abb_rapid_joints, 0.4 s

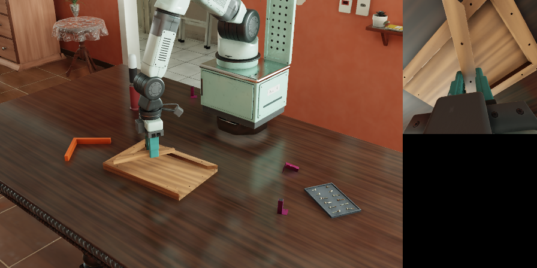R joints -8 51 -8 110 18 20 12, 449 -20 64, 0 0 -100, -44 -90 0, 23. Camera 1365 983 815, -67 -58 -46, -65 76 0
MoveAbsJ [-7.5,51.3,-7.9,110.0,18.3,19.9,11.6], vmax, fine, tool0;
g_MoveTo 22.9;

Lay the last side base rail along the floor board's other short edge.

MoveAbsJ [-18.1,50.4,-5.7,111.9,14.1,18.2,10.1], vmax, fine, tool0;
g_MoveTo 0.1;
